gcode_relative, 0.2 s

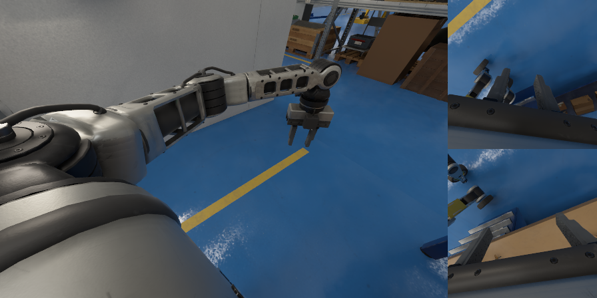R 430 -286 268, 0 0 -100, 91 -42 0, 108. L 559 146 135, -4 -7 -100, 53 -84 3, 42. Base. Head 42 45. Camera 99 55 502, 52 48 -71, 68 -74 0

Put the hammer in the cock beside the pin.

T1 G91 G1 X-1.4 Y-2.2 Z-0.1 A0.0 B-0.1 C-0.5 S108.3
T2 G91 G1 X0.3 Y-2.3 Z0.0 A0.0 B-0.1 C-0.5 S41.9
M100 (base) -35.3 0.2 1.1
